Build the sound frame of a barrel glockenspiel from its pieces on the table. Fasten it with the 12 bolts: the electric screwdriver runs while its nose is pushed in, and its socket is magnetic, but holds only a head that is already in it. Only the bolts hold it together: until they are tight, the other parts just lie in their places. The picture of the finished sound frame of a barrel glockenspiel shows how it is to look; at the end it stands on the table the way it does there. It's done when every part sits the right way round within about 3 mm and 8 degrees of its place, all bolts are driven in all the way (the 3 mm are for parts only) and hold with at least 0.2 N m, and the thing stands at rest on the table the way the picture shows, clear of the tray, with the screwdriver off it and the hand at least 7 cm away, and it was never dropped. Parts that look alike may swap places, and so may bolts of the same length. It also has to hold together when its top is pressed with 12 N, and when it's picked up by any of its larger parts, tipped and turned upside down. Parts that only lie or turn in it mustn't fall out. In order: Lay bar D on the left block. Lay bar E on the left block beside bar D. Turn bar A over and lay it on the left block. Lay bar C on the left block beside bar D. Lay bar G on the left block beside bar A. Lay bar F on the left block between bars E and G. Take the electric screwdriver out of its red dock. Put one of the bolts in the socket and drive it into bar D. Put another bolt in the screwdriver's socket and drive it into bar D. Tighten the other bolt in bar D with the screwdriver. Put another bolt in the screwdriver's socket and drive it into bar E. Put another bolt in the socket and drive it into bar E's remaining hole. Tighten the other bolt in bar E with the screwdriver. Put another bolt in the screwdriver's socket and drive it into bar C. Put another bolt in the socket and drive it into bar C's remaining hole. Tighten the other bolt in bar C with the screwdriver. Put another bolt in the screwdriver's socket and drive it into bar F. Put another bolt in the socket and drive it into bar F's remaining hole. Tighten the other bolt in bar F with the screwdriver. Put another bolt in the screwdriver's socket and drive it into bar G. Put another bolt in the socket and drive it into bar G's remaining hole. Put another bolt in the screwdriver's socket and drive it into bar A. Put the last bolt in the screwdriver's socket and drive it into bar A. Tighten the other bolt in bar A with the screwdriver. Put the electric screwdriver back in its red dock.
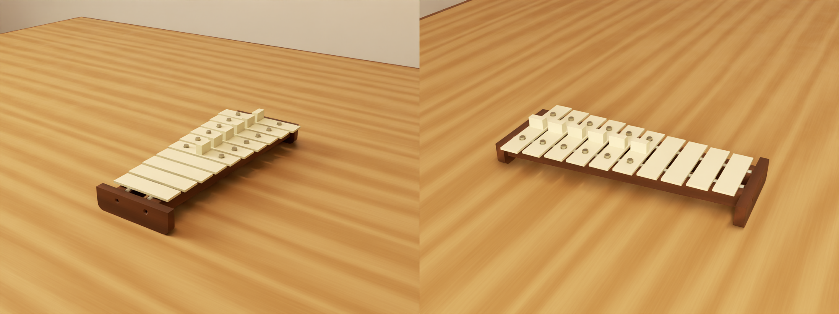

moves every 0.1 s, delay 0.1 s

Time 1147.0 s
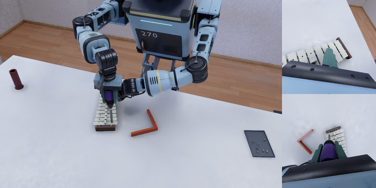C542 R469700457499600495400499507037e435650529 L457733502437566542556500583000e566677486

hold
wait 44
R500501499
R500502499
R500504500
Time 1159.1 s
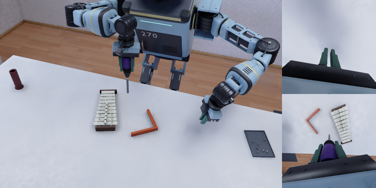C542 R487678486499600495400499507037e428636535 L580730454479597514501515401010e645661500

L548502481491528498500
L548503480491528497500
L548502479491529497500e508496508
Re500503499 L549501479492530497500
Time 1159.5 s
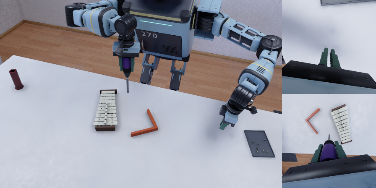C542 R487678486499600495400499507037e428636535 L601731446487599509459503409010e649660504

L549501479493530497500
L549502481494529496500
L547501481494528495500
L544502483495526495500
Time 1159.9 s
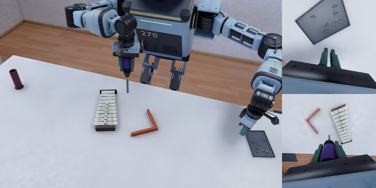C542 R487678486499600495400499507037e428637535 L623731437495600503424498435010e651660506

L536505485496522496500
L522511490497514498500
L510515495499507499500
L504515499e497501497
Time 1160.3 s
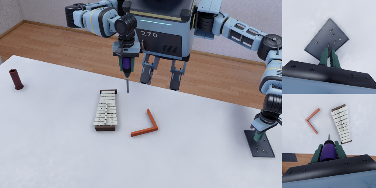C542 R487678486499600495400499507037e428637535 L634736433499600500411499454010e650662506

L500510499
L499504500
hold
hold
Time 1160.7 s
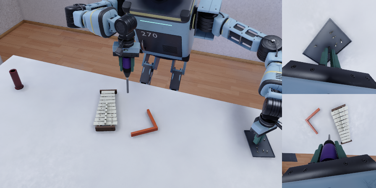C542 R487678486499600495400499507037e428637535 L634738433499600500411500454010e650662505

hold
hold
L500500500
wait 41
L501501499
L502504497
L502506497
